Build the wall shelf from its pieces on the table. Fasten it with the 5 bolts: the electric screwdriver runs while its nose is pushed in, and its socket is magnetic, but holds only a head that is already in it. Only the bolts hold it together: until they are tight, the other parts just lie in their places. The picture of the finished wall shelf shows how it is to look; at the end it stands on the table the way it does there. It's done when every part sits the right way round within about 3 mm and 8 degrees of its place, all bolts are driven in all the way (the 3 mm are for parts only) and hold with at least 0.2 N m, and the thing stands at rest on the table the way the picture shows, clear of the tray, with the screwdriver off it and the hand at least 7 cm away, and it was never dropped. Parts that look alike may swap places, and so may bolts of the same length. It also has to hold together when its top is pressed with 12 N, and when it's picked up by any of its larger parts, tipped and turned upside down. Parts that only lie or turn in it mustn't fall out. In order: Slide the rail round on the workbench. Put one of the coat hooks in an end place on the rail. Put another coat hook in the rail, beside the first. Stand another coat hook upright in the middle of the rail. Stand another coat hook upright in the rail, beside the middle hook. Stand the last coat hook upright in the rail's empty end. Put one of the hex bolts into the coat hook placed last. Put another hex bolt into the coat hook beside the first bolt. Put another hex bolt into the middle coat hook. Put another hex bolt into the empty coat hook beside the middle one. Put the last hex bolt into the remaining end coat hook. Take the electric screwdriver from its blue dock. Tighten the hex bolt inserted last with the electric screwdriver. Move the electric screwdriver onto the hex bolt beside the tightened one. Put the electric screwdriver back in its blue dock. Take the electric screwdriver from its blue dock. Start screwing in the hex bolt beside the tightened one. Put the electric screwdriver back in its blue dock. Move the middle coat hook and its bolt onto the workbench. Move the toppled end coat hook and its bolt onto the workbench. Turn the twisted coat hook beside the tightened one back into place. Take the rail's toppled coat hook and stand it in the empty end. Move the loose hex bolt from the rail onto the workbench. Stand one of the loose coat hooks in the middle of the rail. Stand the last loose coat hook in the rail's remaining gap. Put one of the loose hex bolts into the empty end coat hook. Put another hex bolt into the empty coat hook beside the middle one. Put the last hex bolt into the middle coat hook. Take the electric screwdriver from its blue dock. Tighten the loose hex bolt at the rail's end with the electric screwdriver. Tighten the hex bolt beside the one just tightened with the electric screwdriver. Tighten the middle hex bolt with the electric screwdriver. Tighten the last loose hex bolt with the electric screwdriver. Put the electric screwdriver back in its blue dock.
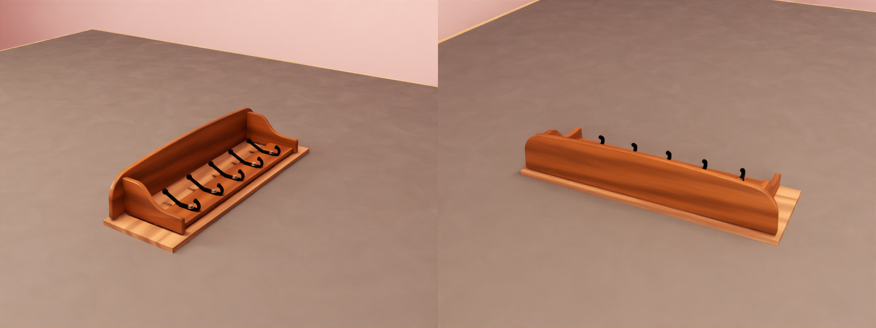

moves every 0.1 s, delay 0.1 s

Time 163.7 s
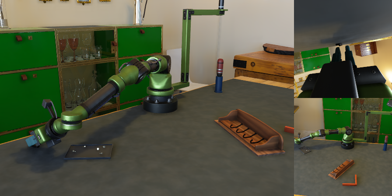C517 R398609463423550540453500412016e487554498

R500503501
R500502500500500500484
hold
hold
hold
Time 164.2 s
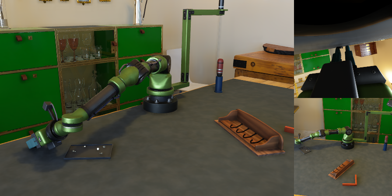C517 R398611464423550540454499411011e487555498

hold
hold
hold
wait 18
R500498501
R500496501
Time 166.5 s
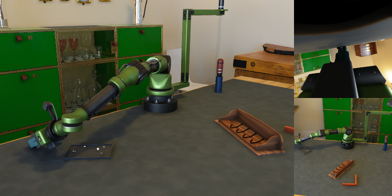C517 R398611464423550540454500411001e487555498

R504494500
R510492500
R518491500
R526492500
R534494499
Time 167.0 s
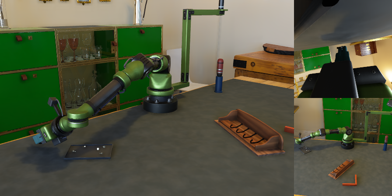C517 R404607464423550540454499411001e492549497

R541496499
R547498500
R550499500
R550500500
R550501500
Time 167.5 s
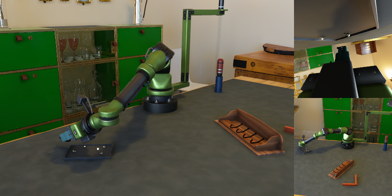C517 R429605464423550540454499411001e511539496

R551500500
R552500500
R551500500
R551500500
R551500499
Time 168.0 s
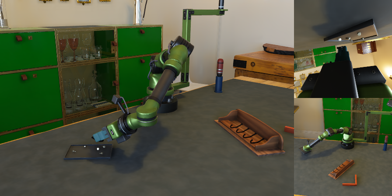C517 R454605464423550540454499411001e528534500

R551500500
R550500500
R550501500
R550501500
R550500500
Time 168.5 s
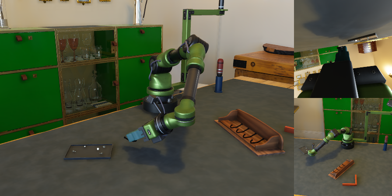C517 R486605465423550540454499411001e542533505

R550500500
R550500500
R548501500
R545502500
R537504500
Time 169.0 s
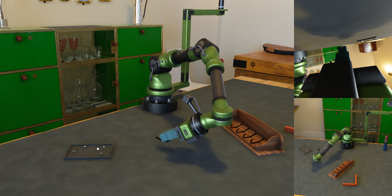C517 R513605465423550540454499411001e553537509

R529507500
R521508500
R513507500
R506505499
R501504499
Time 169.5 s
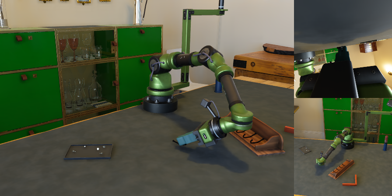C517 R526609465423550540454500411001e557543510

R499503500
hold
R500500500
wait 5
R500502500
R500503500500500500529
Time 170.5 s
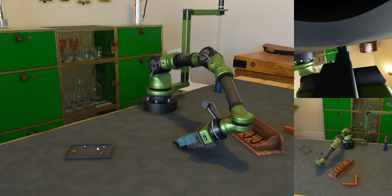C517 R526610465423550540454500411001e557544510

hold
hold
hold
hold
hold
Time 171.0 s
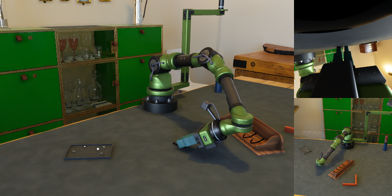C517 R526611465423550540454500411018e557545510

hold
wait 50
R500498500
R500495500
R500491500500498500500
R500487500500496500503
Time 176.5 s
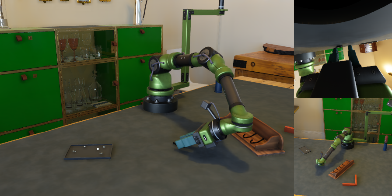C517 R526610465423550540454500411030e557544510

R500483500500491501500
R500481500500485501509
R500481500501478500500
R500483500501472501510
R499488500500467501500e506458535
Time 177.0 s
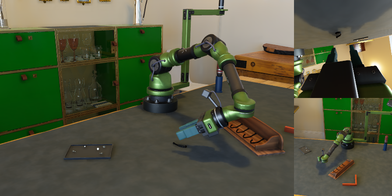C517 R526600465416549521476500403039e561531518

R499492500500462501508
R500497499499460501500
R501503499499460501505
R500508500500463501500
R500512501500467501500e505492521
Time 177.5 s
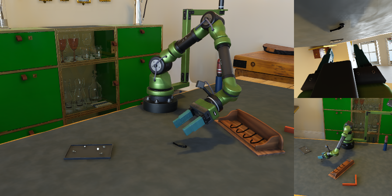C517 R526597465422547459546499411062e563511538

R500516501500474501500
R501517500500480500500
R500515500500486500500
R500513501500492500500
R500509500
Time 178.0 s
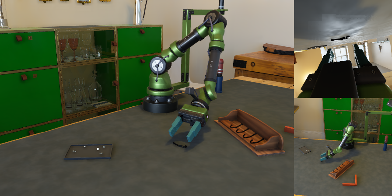C517 R526605465448546428581500441062e568512545

R500506499
hold
R500500500
hold
hold
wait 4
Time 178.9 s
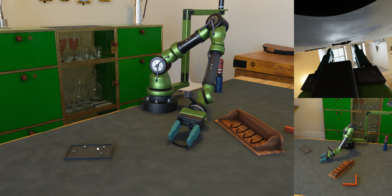C517 R526608465450546427582500443062e569514544

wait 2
R500502500
R500505501
R500506501
R500505501
R500503501
R500502500500499500487
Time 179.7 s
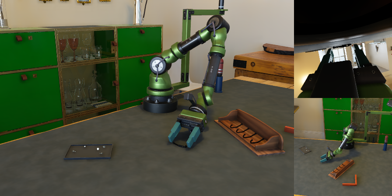C517 R526610466450546427582500443062e570516544

hold
hold
hold
hold
hold
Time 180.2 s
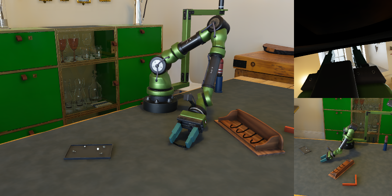C517 R526611466450546427583500444053e570517543

hold
R500500500500500500495
hold
hold
hold
Re494496495
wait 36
R500498500
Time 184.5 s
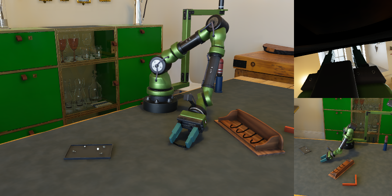C517 R526611466450546427583500444053e569516542

R501495501501501499500
R504493502503503498500
R508493503505505496500
R513493505508509492500
R519494507512513488500
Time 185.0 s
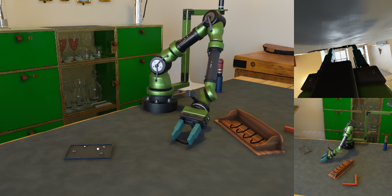C517 R528608467448553433579499439053e566511544

R525496510515516485500
R530498512516519481500
R534501514517521477500
R536502516517522474500
R536502516515522473500
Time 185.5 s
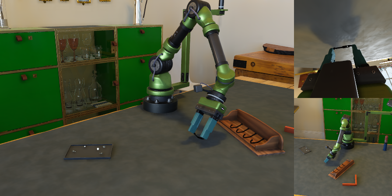C517 R544606474456585470553497415053e548500538

R534503515512522473500
R532504513509521474500
R529505511507519476500
R523507510505515480500
R516508508503512485500
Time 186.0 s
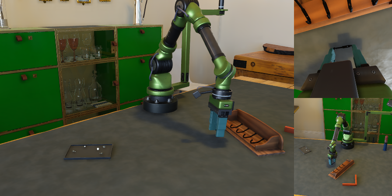C517 R562608481496600498516499401053e536497531

R511508505502508490500
R507507503501504494500
R502506502
R500504501500501499500
hold
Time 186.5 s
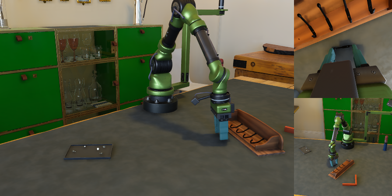C517 R566612483510599500505500400053e532498529

hold
R500500500
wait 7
R500501500
R500503500500500500514
R500503500500500500509
hold
hold
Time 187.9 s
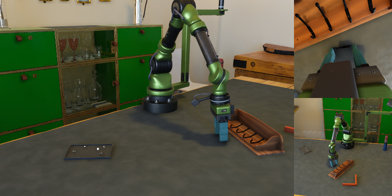C517 R566612483510599500505500400053e532498528

hold
hold
hold
hold
hold
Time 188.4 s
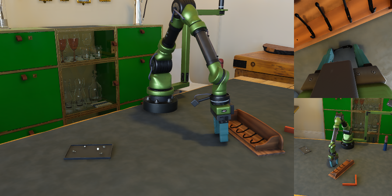C517 R566613483510599500505500400062e532498528

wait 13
R500499500
R500497500
R500495500
R500492500500498500500
R500489499500495501503
R500488499500491501500
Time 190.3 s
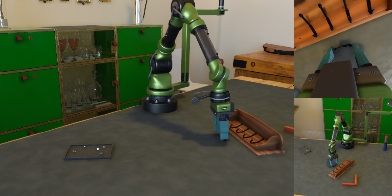C517 R566610483510599500507499400062e532497529

R501489498500486501496
R501490497500479501500
R502493497500474501492
R502496496499469502500
R502499495498465502495
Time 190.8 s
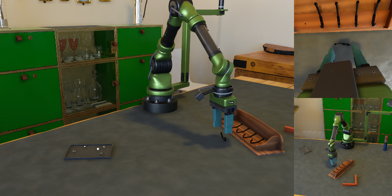C517 R567605482507600503544500410055e530497529

R501500495498463502500
R502500495498463502496
R502500496499463501500
R502500496498464501500
R501502496498467501500
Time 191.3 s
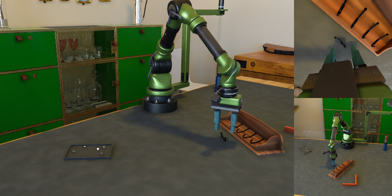C517 R568604479502600503592500460046e528499525

R502503496498471500500
R501505497498477500500
R500507497499482500503
R501508499500489500500
R501507499499494500500
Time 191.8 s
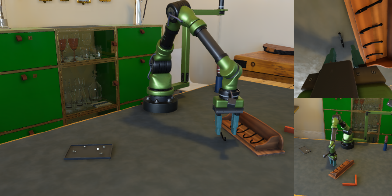C517 R568607477501600500600499506046e527501522

R501505500499497500497
R500503500
R500502500
hold
hold
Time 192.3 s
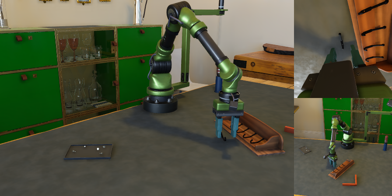C517 R569609477500600499600500509045e527502521

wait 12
R500501500500500500482
R500504500
R499507500500500500473
R499507500
R500507500
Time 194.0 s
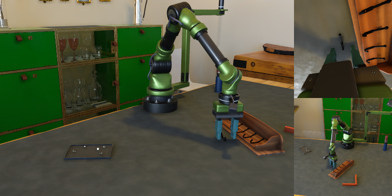C517 R569611477501600499600500509040e528503521

R500505500
R500503500500500500482
hold
hold
hold
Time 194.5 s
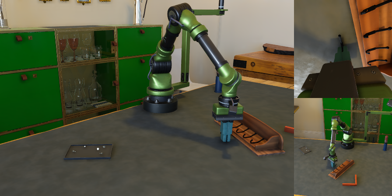C517 R569613477500600499600500509004e528504520

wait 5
Re496502497
hold
hold
hold
R500499500
R500497500
R500493501500501500500
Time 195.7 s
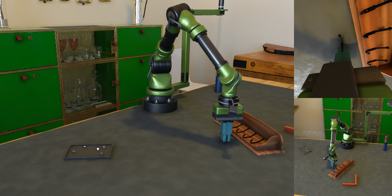C517 R569613477500600499600500509004e527504519

R500490502500503500500
R501488506500507500500
R503488510501512500500
R504488515501518500500
R505489520500524501500
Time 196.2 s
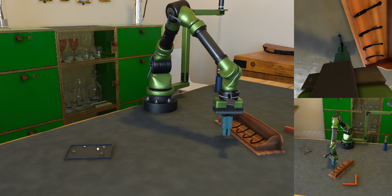C517 R569607480501600500600499498004e527501523

R507492525500529501500
R508494528500533500500
R507495529500536500500
R507496530500536500500
R507496529500535500500
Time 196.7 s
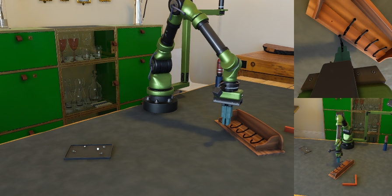C517 R572603494500600499583500444004e530494534

R506497527500533500500
R506500523500528500500
R505504520501523500500
R503508514501517500500
R503510509500512500500
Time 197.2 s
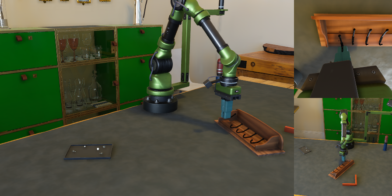C517 R576603508500600499539500408004e533490543

R502510505500507500500
R500510502
R500508500
R500505500
hold
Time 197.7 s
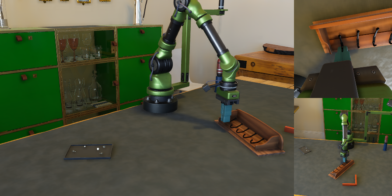C517 R576608510500600500528500404004e536492542

hold
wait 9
R500502500
R501503500
R501503501
hold
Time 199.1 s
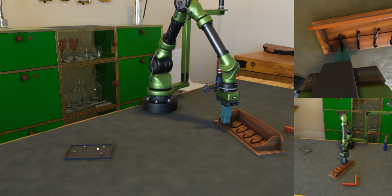C517 R576609510500600500528500404004e536492541

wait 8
R500500500500500500524
hold
hold
hold
hold
